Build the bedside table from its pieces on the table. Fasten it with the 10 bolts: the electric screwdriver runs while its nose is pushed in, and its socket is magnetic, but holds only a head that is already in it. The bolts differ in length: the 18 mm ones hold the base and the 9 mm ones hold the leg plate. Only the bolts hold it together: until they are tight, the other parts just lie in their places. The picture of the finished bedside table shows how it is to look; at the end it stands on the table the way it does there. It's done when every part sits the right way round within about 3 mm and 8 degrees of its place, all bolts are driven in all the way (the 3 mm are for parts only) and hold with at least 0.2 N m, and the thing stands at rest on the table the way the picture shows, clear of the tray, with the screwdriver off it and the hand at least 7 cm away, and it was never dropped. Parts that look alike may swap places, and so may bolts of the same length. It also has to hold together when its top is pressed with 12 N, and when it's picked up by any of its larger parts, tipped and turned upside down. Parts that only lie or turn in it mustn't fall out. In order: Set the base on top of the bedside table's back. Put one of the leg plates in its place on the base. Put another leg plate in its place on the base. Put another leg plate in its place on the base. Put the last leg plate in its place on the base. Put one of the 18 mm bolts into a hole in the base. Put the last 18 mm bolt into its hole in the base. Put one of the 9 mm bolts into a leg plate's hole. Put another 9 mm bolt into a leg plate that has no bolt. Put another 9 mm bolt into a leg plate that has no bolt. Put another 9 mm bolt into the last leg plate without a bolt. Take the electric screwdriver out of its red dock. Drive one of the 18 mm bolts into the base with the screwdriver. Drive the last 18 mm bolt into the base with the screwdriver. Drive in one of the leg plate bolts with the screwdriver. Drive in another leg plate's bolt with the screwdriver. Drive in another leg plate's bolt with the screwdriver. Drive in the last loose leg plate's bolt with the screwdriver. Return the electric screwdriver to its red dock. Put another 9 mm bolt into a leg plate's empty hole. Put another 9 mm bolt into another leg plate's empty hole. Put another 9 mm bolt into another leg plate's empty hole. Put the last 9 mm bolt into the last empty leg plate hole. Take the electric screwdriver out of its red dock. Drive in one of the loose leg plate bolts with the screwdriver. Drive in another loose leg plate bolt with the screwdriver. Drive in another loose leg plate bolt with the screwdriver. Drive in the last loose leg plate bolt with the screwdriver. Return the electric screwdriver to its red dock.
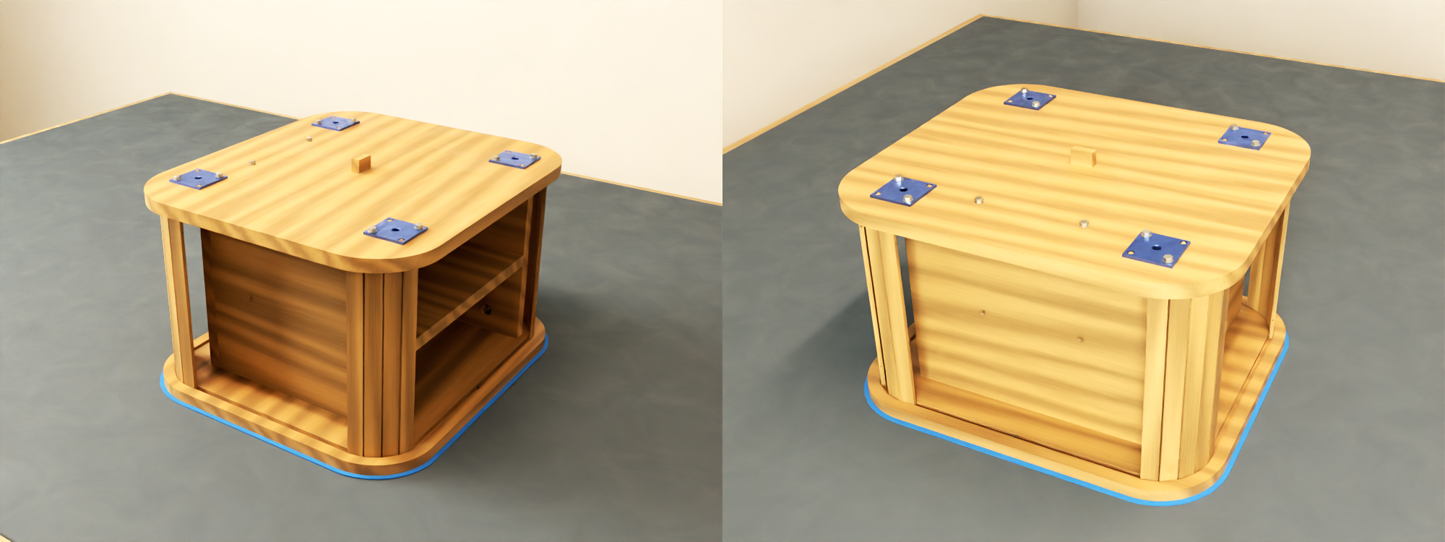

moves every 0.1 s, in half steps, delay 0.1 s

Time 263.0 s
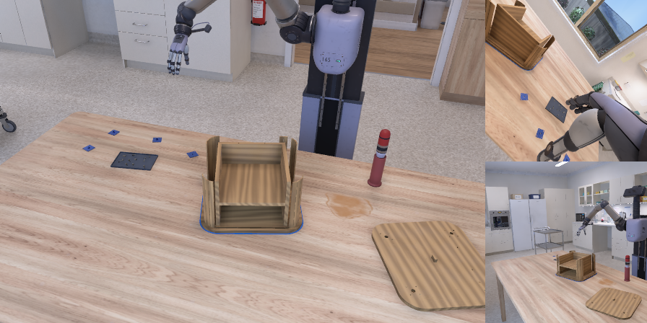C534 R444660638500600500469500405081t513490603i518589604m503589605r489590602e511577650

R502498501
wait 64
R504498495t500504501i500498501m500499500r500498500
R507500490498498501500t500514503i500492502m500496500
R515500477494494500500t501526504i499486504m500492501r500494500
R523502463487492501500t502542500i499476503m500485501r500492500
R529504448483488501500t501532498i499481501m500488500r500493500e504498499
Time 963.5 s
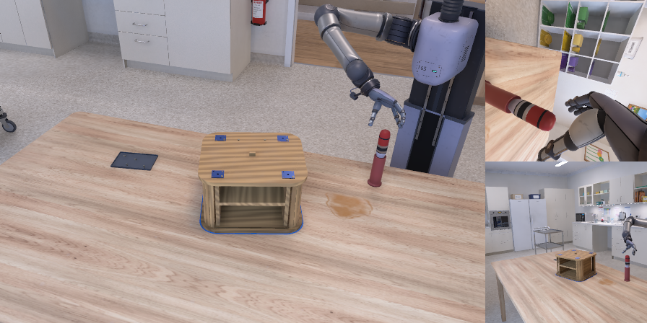C534 R614675559489564424599499486071t513493604i516586605m503568602r489575602e578620661

Rm502478466r503468458
Rm501494480
hold
Rr500500495
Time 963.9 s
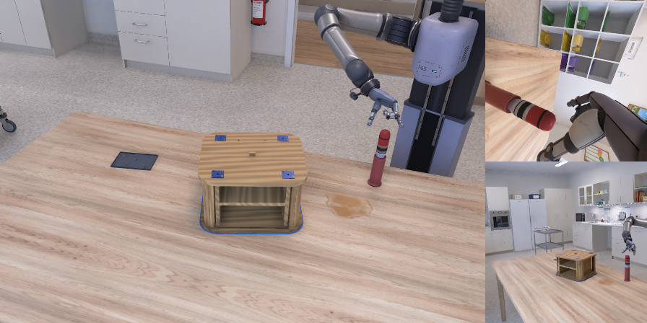C534 R614675559490564424599499486060t513490603i513589604m505537563r492533559e578620661

Rr500501496
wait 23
Rt500502501i500498501
R502498501
R502496501t500507500i500492500
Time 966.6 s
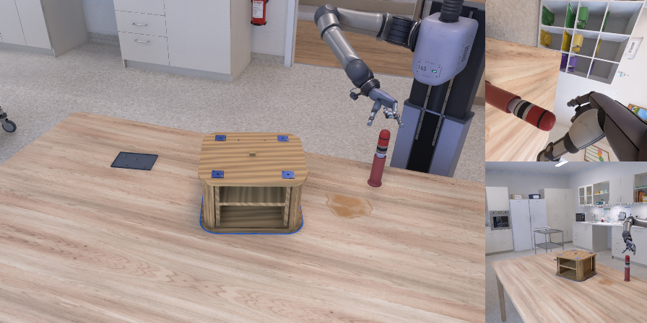C534 R614675559490564424599499486059t513490604i513588604m505537563r492534555e578620661

R502492501t500506501i500495501
R502488501t500507499i499494497
R502486499t500508494i500489487
R502484499t500509489i500488487
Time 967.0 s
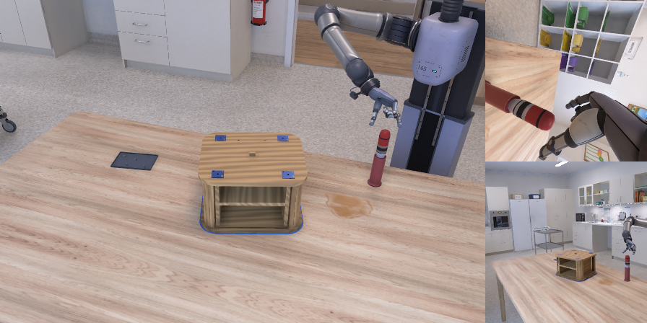C534 R614674560489564424599499486044t513500604i512576602m505537563r492534555e578619662

R504482499t500510487i501490489
R504480499t501511490i501490496
R504482499t501511495i501490499
R502484499t501510498i501488500
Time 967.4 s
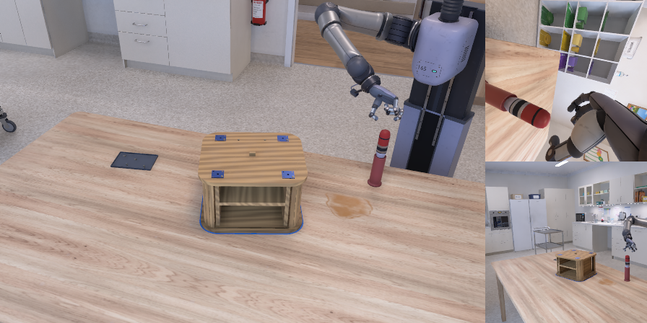C534 R614671560489564424599499486027t514511592i514564592m505537563r492534555e578618662

R502488499t501511499i501488500
Ri501495500
Rt500506500i500495500
Rt500505500i500498500
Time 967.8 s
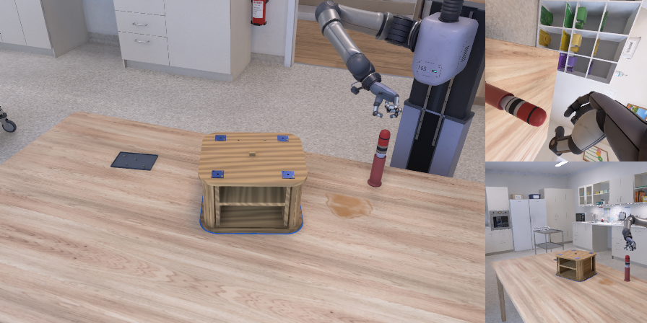C534 R614670560490565424599499486009t515523590i515553592m505537563r492534555e578617662

Rt500498499i501495498m500500499
Rt500506496i502488494m500500497r500500498
Rt502515492i504482489
Rt502520490i504482488m500500497r500500497
